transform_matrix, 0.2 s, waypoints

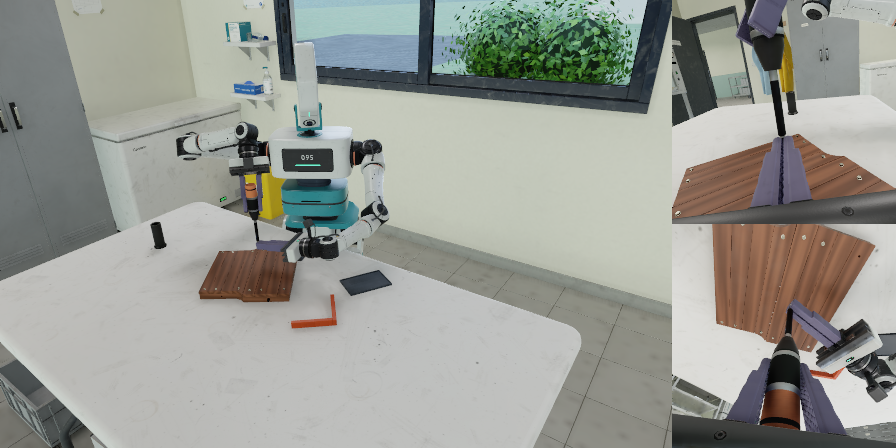R 533 -110 248, 53 14 -84, -25 97 0, 36. L 526 -102 107, -26 -96 -12, -97 26 1, 2. Base. Camera 1914 384 875, -89 -14 -44, -14 99 -4
right matrix: -0.811 -0.251 0.528 0.533 -0.208 0.968 0.141 -0.110 -0.547 0.004 -0.837 0.248; gripper: 0.036
left matrix: -0.025 -0.966 -0.258 0.526 -0.114 0.260 -0.959 -0.102 0.993 0.005 -0.116 0.107; gripper: 0.002
base: 0.000 0.000 0.000

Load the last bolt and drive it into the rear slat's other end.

right matrix: -0.811 -0.251 0.528 0.533 -0.209 0.968 0.138 -0.110 -0.546 0.002 -0.838 0.245; gripper: 0.000
left matrix: -0.025 -0.965 -0.260 0.525 -0.102 0.261 -0.960 -0.103 0.994 0.002 -0.105 0.111; gripper: 0.000
